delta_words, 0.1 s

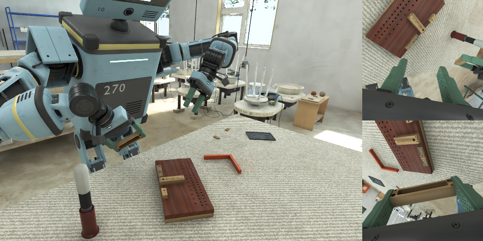R -158 334 649, 44 78 44, -84 53 -10, 91. L 47 258 797, -40 82 -41, -57 -57 -58, 51. Base. Camera 1303, 1 37 93, 100 -4 0

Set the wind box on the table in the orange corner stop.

R right 45 up 5 away 25 tipaway 11 cw 13 tipleft 4 close 10 L right 0 tipaway 0
